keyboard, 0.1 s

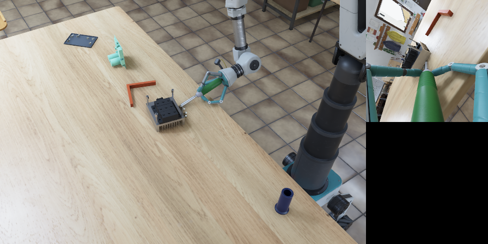R 65 1113 1227, -84 29 -46, 26 96 13, 22, tips 0 -17 165, 15 9 165, -15 9 165. Base. Camera 1141, 1 72 69, 100 -1 0

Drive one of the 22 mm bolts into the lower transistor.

> x15
